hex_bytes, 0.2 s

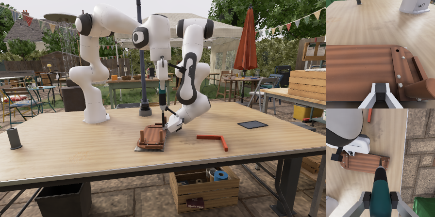R -7 92 751, 1 100 0, 8 0 -100, 31. L 0 346 916, -85 52 8, 10 1 99, 0. Camera 380, -1 25 97, 100 3 0

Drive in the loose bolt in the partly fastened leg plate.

800800800800800800BAE800800800800800800FFB
